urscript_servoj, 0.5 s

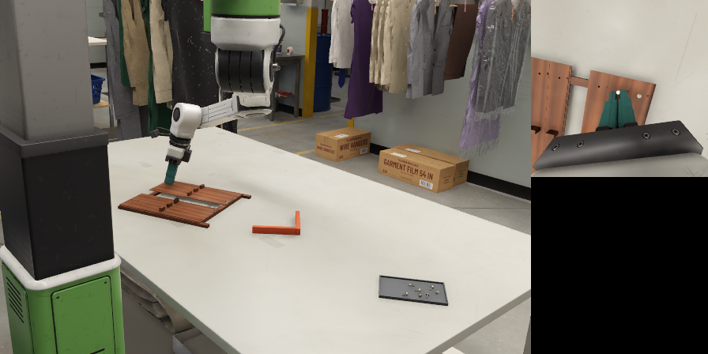R joints -42 70 -98 45 -86 60 -54, 495 608 35, -20 17 -96, 67 74 -1, 6. Torso joints 448. Base. Camera -409 -952 644, 61 72 -32, 77 -64 3
servoj([-0.7254, 1.2177, -1.7169, 0.7878, -1.5019, 1.0555, -0.9341])
rq_move(239)
set_torso([0.448])
set_base([0.000, 0.000, 0.0000])

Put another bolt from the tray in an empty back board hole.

servoj([-0.7327, 1.2106, -1.7165, 0.7753, -1.5019, 1.0493, -0.9408])
rq_move(255)
